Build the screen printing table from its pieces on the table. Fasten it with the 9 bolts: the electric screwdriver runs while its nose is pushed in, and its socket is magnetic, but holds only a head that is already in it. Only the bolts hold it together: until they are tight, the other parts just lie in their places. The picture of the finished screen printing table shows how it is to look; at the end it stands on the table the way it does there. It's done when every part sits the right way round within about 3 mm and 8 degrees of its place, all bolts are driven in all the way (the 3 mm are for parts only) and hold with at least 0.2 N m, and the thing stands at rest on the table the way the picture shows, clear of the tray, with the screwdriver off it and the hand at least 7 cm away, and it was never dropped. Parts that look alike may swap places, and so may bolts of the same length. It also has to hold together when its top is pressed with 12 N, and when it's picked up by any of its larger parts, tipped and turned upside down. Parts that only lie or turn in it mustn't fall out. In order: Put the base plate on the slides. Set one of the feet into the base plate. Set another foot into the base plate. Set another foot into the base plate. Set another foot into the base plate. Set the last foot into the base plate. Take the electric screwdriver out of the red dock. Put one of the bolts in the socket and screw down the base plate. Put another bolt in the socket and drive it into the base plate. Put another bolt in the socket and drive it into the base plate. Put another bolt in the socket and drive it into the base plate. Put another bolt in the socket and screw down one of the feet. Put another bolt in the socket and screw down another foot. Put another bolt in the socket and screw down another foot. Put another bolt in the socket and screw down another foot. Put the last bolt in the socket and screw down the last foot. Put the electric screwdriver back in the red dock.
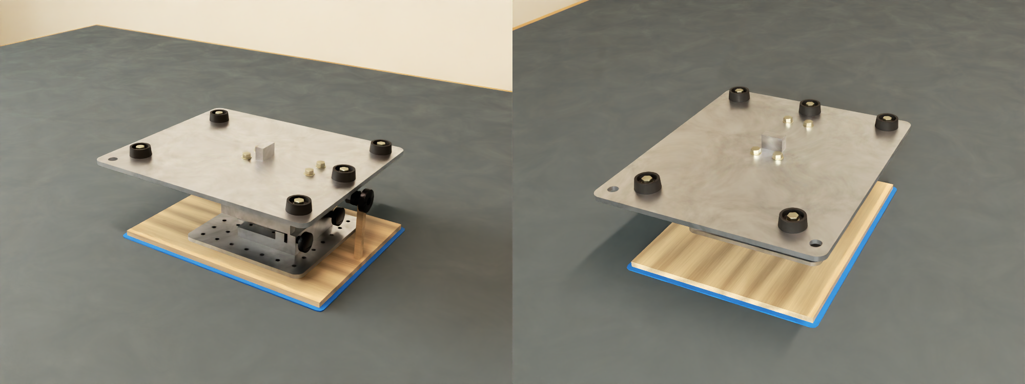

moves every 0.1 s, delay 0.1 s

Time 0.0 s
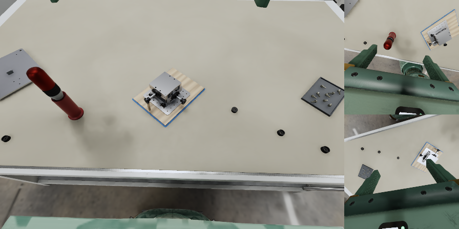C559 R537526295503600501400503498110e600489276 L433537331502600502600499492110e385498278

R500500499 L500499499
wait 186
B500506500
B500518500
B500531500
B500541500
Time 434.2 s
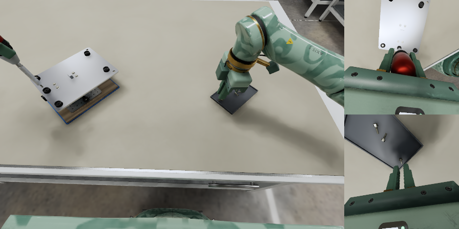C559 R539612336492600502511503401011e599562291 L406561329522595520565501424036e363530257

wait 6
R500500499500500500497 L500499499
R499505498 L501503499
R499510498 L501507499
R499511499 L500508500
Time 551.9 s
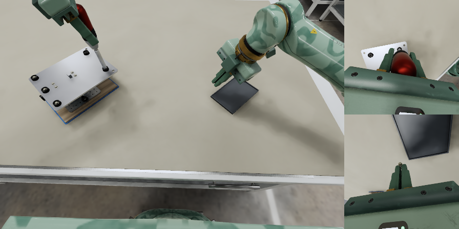C559 R530604345463592511556532423003e603562288 L446568350529595512535501406036e384534290

R480493499509485505500
R480494499509485505500
R480494499509485505500
R480494499509486505500
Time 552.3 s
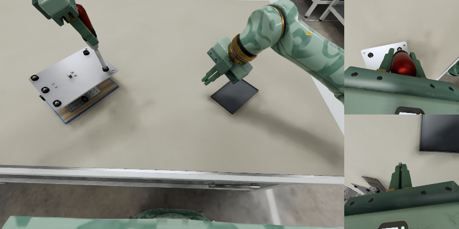C559 R519601344453587514568545443003e601563289 L446568350529595512535501406036e384534290

R480494499510486504500 L500505500
R480493498511486504500
R480493498511486504500
R480493499511486505500
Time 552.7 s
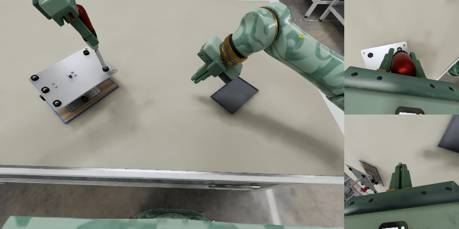C559 R510597344445582516575557467003e599565290 L446568350529595512535501406036e384534290

R480494499511487504500
R480494499512487504500
R480493499513487504500 L500505499
R480493499512488504500
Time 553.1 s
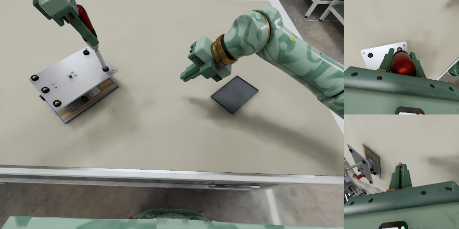C559 R500593343437576517576565493003e596567290 L446568350529595512535501406036e384534290

R480493499512488504500
R480494499513488504500
R481494499514488503500
R480493499514489503500
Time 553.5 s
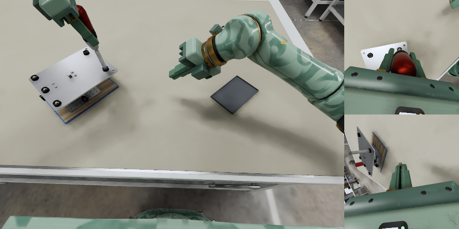C559 R490590342429568519571568520003e593569291 L446569350529595512535501406036e384534290

R480493499514489504500
R480494498514489504500
R481494498514490503500
R481493499515490503500
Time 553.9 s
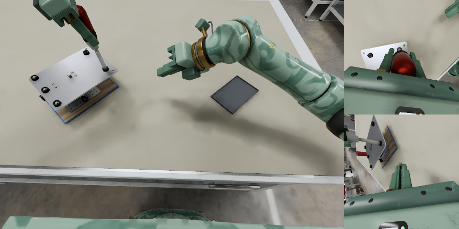C559 R481586340423561520562564545003e589571292 L446569350529595512535501406036e384534290

R480493499515490503500
R481493499515491503500
R481493499515492503500
R481493498516492503500
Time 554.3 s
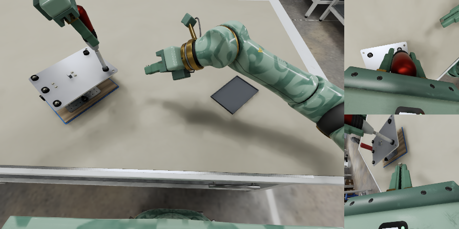C559 R472582339418552521551553567003e585572293 L446569350529595512536501407036e384534290

R481493498516492502500 L500503499
R480493499516492502500 L500501499
R481493499516492503500 L500498499
R481492498516493503500 L500496499
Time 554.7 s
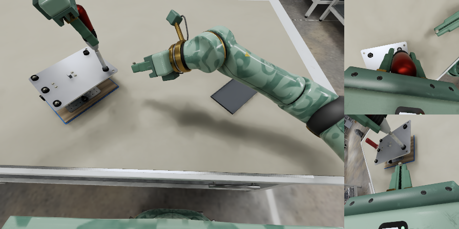C559 R463579337413544522540537584003e581573294 L446568349529595512535501406036e384534290

R481493498517494503500 L500497499
R481492498517494502500
R482492498517494502500
R482493498516494502500 L500496499500500501500
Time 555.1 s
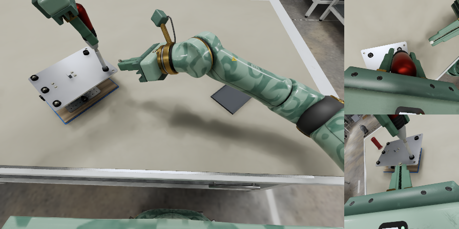C559 R455575336409535523530515594003e576575295 L446568349529595512535501406036e384533290

R485495498514496502500
R488495498511497502500
R493497498507498501500
hold
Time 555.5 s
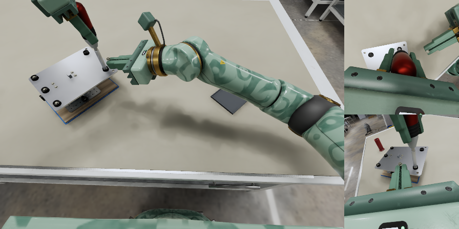C559 R449573335407528524524497597003e572575296 L446567349528595512535501406036e385533291

R500499499
hold
Re497505497 Le501505501
hold
hold
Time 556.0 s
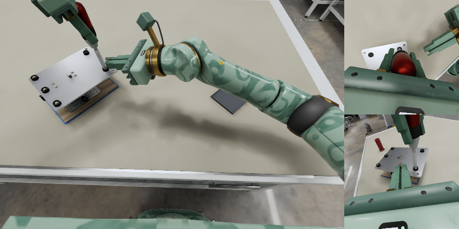C559 R449573335407528524524496597003e571576295 L446567349528595512535501406036e385534291

hold
hold
hold
hold
L500499499
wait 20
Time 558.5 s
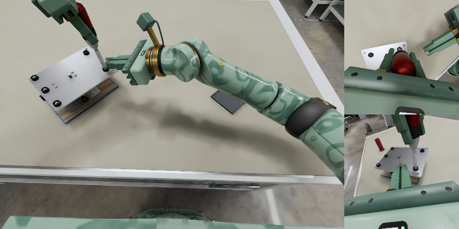C559 R449573335407528524524496597003e571577295 L446567350528595512535501406036e385534291

hold
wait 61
L500497499
L500492499
L502484497
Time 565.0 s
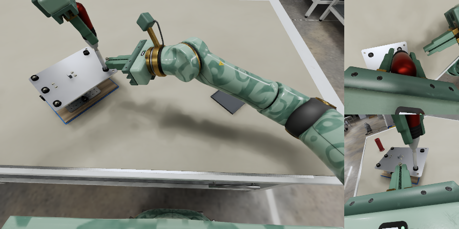C559 R449573335407528524524496597003e571577295 L446567349528595512535501406036e385534291

R500499499 L507473494500498500500
L511464489500495500500
L515458482500493500500
L518457477500492500500
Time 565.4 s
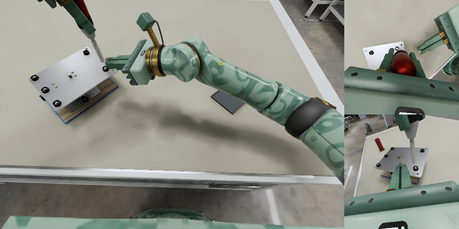C559 R449573335407528524524496597003e571577295 L449557347528595513539501408036e386528291

L519459476500492500500
L516468479500493500500
L511482485500496500500
L506494492500498500500
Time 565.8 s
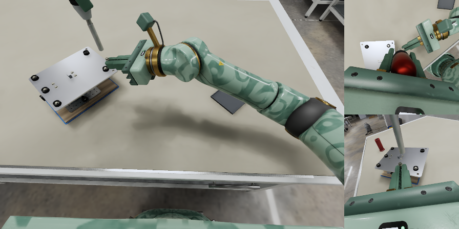C559 R449573335407528524524496597003e571577295 L456541338526595516549501413036e388516290

hold
hold
L500498499500500499500
hold
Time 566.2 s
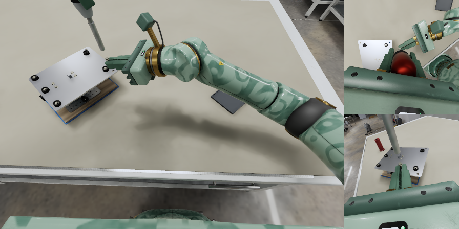C559 R449573335407528524524496597003e571577295 L458540336526595517551501414036e388514290

hold
hold
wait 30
L501504498
L501511497
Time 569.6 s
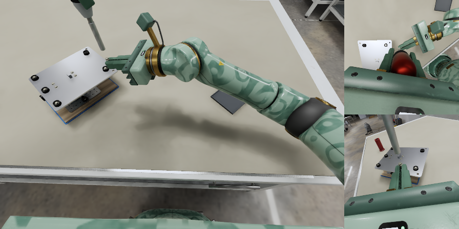C559 R449573335407528524524496597003e571577295 L458540336526595517551501414036e388515290

L500512497
L499509498
L499505499
L499503499
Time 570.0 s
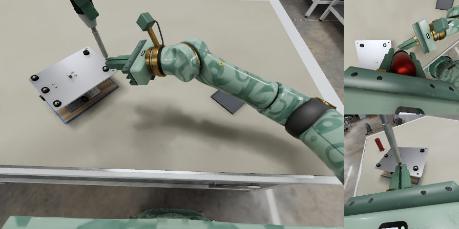C559 R449573335407528524524496597003e571577295 L458545336526595517551501414036e387518290

L500501499
L501500498
hold
L501499500
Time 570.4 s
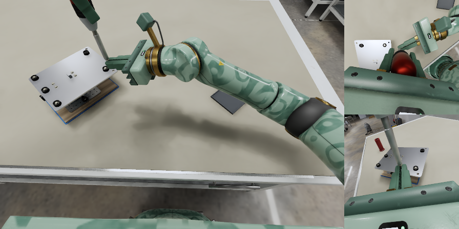C559 R449573335407528524524496597003e571577295 L458546336526595517551501414036e387518290

R500498499
L500500500
L499500499500494500500
L499500499500487500500
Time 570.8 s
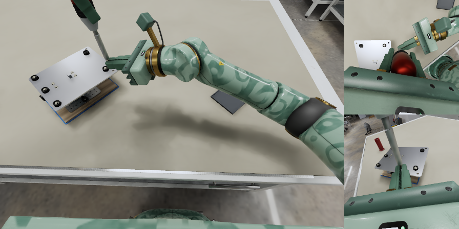C559 R449573335407528524524497597003e571576295 L458546336526595516551501414036e387518290

L499499500500483500500
L500499500500481500500
L500500500500481500500
L499500499500481500500
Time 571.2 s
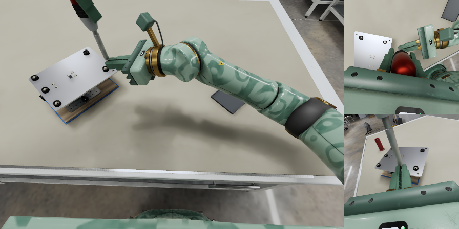C559 R449573335407528524524496597003e571576295 L457546337522595522570501428036e387516289

L499500499500482500500
L499499500500482500500
L499500500500482500500
L499500499500481500500
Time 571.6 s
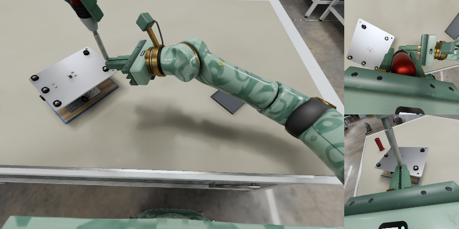C559 R449573335407528524524496597003e571576295 L457546337515595527587501451036e388512288

L500499499500481500500
L500499499500482500500
L499500499500482500500
L499500499500482500500
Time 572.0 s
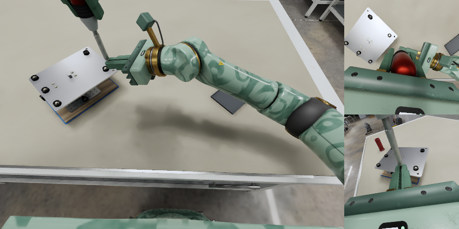C559 R449573335407528524524496597003e571576295 L456546338506595531597501477036e390507288

L499498499499482500500
L499498499500482500500
L500499499500489500500
L500499499500500500500
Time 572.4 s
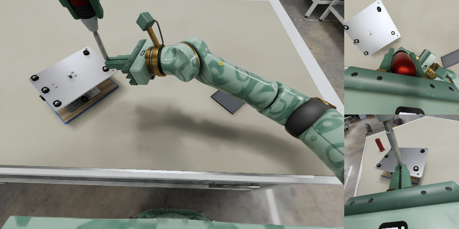C559 R449573334407528524524496597003e571576295 L455546338498595531600501505036e393502288

L500499499500507500500
L500499499500508500500
L501499499500506500500
L501498499
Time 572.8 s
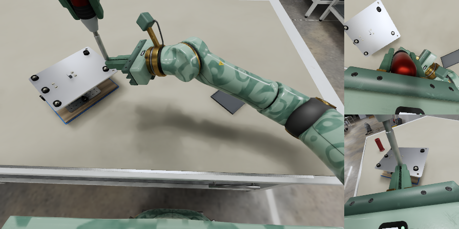C559 R449573335407528524524496597003e571577295 L456547338499595531600501500036e392503288

hold
hold
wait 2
Le501488494
hold
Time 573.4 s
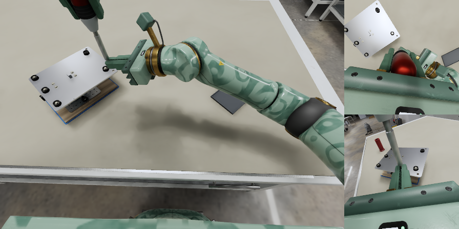C559 R449573335407528524524496597003e571577295 L456546338500595531600501497036e392504288

hold
hold
R500500500
hold
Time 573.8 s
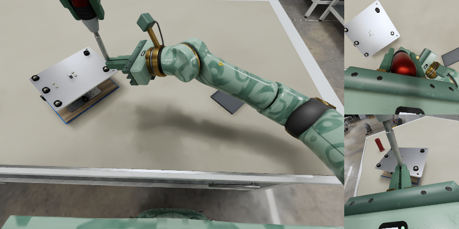C559 R449574335407528524524496597003e571577295 L456547338500595531600501497036e392501287

hold
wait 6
L500497499
hold
hold
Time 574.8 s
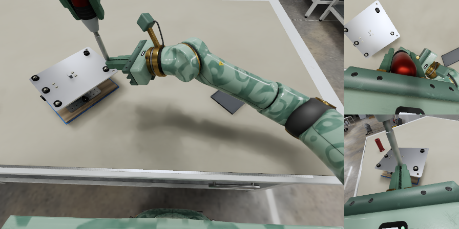C559 R449573335407528524524496597003e571577295 L456547338500595531600501497036e392501287

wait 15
R500501499500500500515
R500501499500500500513
hold
hold
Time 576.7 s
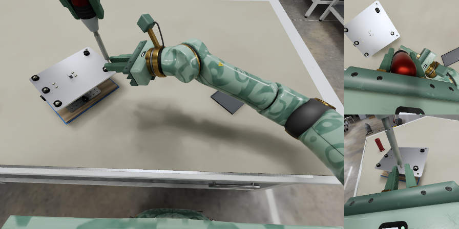C559 R449574335407528524524496597016e571577295 L456547338500595531600501497036e392501287

hold
R501498499
R503498499 L500497499
R510496497 L499491500500501500500
R519493494499500499500 L497486503499503500500
R531492492496501496500 L490493510499508500500
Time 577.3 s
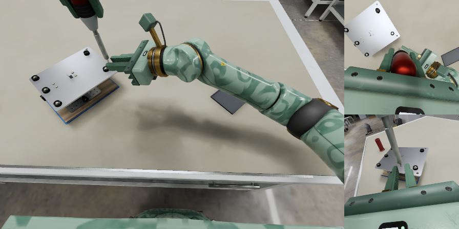C559 R451573334407528524524496597016e573577294 L456545339500595531600501497036e392501286

R538492492492502493500 L483504517499513500500
R540493493489503490500 L478511522499517500500
R539493493487504488500 L478512524499518500500
R540493493486504487500 L478512525500518501500
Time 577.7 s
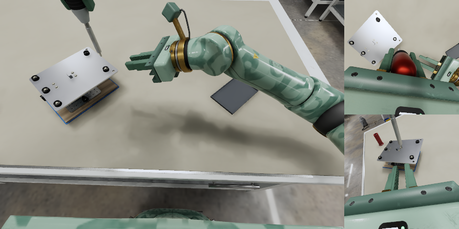C559 R466571332411539523527504596016e585571294 L449546345506596528598500479036e389507287

R541494494487505487500 L477512524500518500500
R542494495487505488500 L477513523501518500500
R543493494487506487500 L476513522501517500500
R543493493488506487500 L477513523501517500500
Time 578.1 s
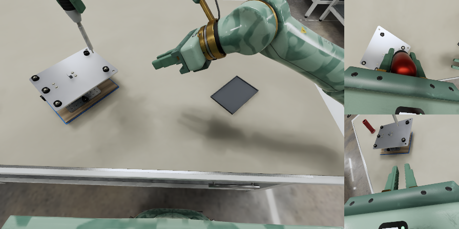C559 R483569330421558520536517592016e597560293 L439552356513596525588500453036e386516289

R542494493488507487500 L477513523501518499500
R541493493489507487500 L479513523502517499500
R541492493489508486500 L481511521502515500500
R542493493489508486500 L487509515502510500500
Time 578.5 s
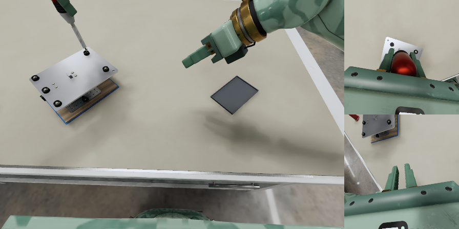C559 R502568328436575516550524584016e605548290 L429559366520596522573500431036e387524291

R543494494490508486500 L492507508501506500500
R544494494490509486500 L497503503
R545493495491510486500
R544492495492509486500
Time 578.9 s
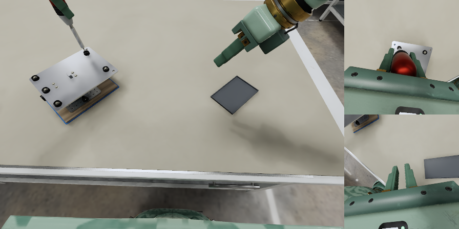C559 R521567327454588511565524572016e612538286 L425563370522595520565501424036e388527293

R543492494492509486500
R543491493492510485500
R543490492493511485500
R542490492494510485500
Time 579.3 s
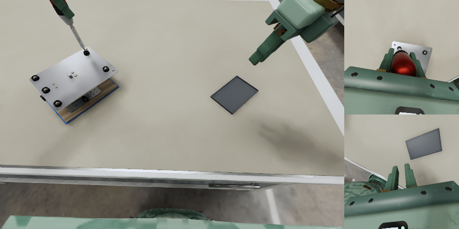C559 R540565325475597506579517559016e616529281 L425563370522595520565501424036e388526293

R539492493495509486500
R531494495496508489500
R523496496497506492500
R512497498498503495500
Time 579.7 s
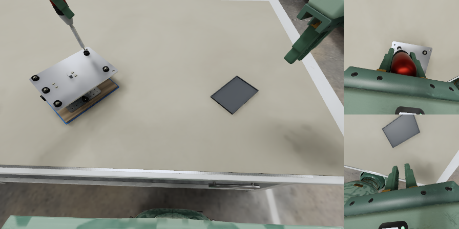C559 R558563322493600501588506547016e619523277 L425563370522595520565501424036e388526293

R504498499
hold
hold
hold
hold
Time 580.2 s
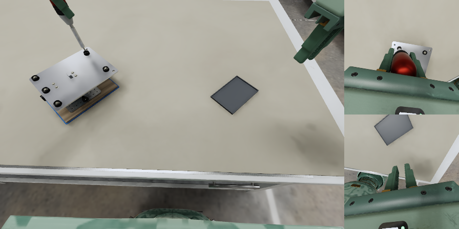C559 R561562322498600499590503544016e619521276 L425563370522595520565501424036e388526293

hold
hold
hold
hold
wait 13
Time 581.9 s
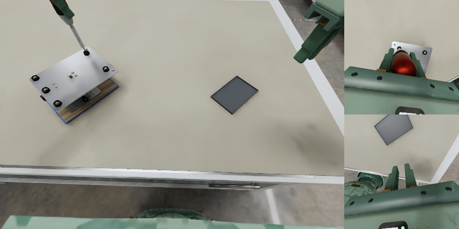C559 R561562322498600499590502544016e619521276 L425563370522595520565501424036e388526293

hold
L500499499
L500502499
L500505499
L500505499
L500504499
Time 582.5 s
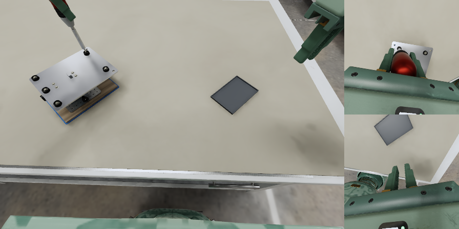C559 R561562322498600499590503544016e619521276 L425565370522595520565501424036e388527293

L500502499
L500501499
L500500499
hold
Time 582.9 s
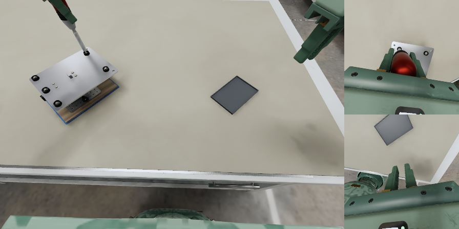C559 R561562322498600499590503544016e619521276 L425566370522595520565501424036e388528293

hold
hold
Le500505501
hold
hold
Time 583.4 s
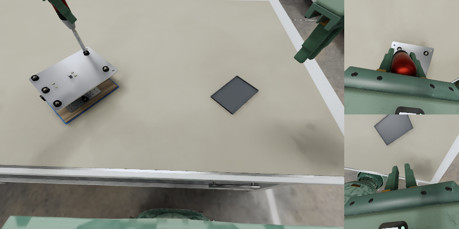C559 R561562322498600499590503544016e619521276 L425566370522595520565501424036e388529293

R500499499
hold
hold
hold
hold
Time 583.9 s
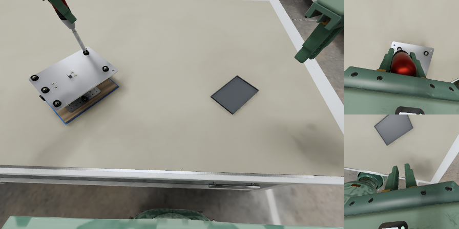C559 R561562322498600499590503544016e619521276 L425566370522595520565501424036e388529293

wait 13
L500499499
L500502499
L500504499
L500505499
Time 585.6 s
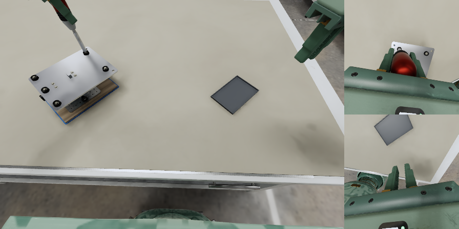C559 R561562322498600499590503544016e619521276 L425567370522595520565501424036e388529293

L500505499
L500506499
hold
hold
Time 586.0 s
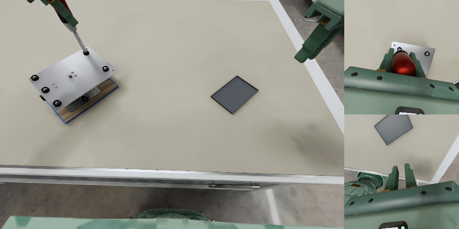C559 R561562322498600499590503544016e619521276 L425568370522595521565502424036e387530293

L500504500
hold
hold
L500505499
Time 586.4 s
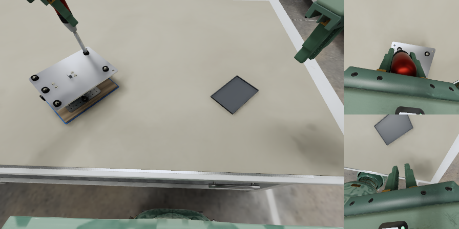C559 R561562322498600499590503544016e619521276 L425568370522595521565502424036e387530293

hold
hold
hold
hold
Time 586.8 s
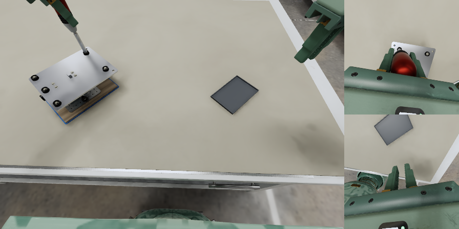C559 R561562322498600499590502544016e619521276 L425568370522595521565502424036e387531293

hold
hold
L500505500
hold
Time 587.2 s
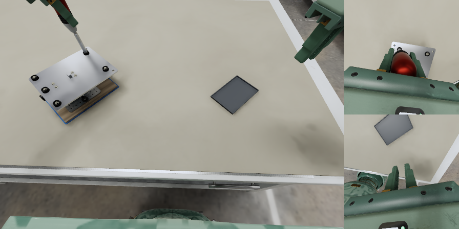C559 R561562322498600499590502544016e619521276 L425568370522595521565502424036e387531293

hold
hold
hold
L500505499
